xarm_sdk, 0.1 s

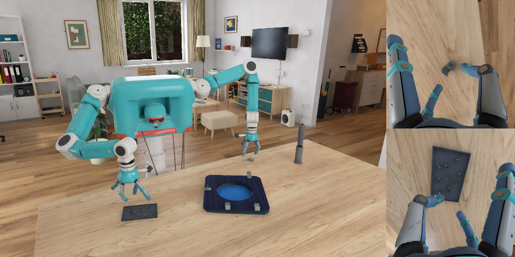R 463 -181 99, 0 0 -100, 71 -70 0, 37, tips 0 -25 123, 96 0 109, 0 26 123, -94 0 111. L 149 552 61, 0 0 -100, -81 -58 0, 52, tips 0 33 123, 96 0 109, 0 -33 123, -94 0 110. Base. Camera 1446 -211 703, -91 28 -32, 30 95 -2
right.set_servo_cartesian([462.8, -181.0, 98.7, -180.0, 0.3, 45.3])
right.set_gripper_position(252)
right.move_thumb(0.0, -25.3, 123.4)
right.move_index(96.0, 0.0, 108.6)
right.move_middle(0.0, 25.5, 123.3)
right.move_ring(-93.6, 0.0, 110.9)
left.set_servo_cartesian([149.3, 551.5, 60.9, 179.9, 0.1, -54.4])
left.set_gripper_position(350)
left.move_thumb(0.0, 32.8, 122.9)
left.move_index(95.7, 0.0, 109.1)
left.move_middle(0.0, -32.5, 123.4)
left.move_ring(-94.1, 0.0, 110.4)
base.move(0.0, 0.0, 0.0)

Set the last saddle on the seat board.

right.set_servo_cartesian([463.1, -181.1, 98.6, -180.0, 0.3, 45.3])
right.set_gripper_position(253)
right.move_thumb(0.0, -25.0, 123.3)
right.move_index(95.6, 0.0, 108.8)
right.move_middle(0.0, 25.4, 123.3)
right.move_ring(-96.3, 0.0, 108.2)
left.set_servo_cartesian([149.5, 551.1, 56.3, 179.8, 0.2, -54.5])
left.move_thumb(0.0, 32.9, 122.9)
left.move_index(96.7, 0.0, 108.5)
left.move_middle(0.0, -32.7, 123.4)
left.move_ring(-96.5, 0.0, 108.2)
base.move(-0.1, 0.0, 0.0)
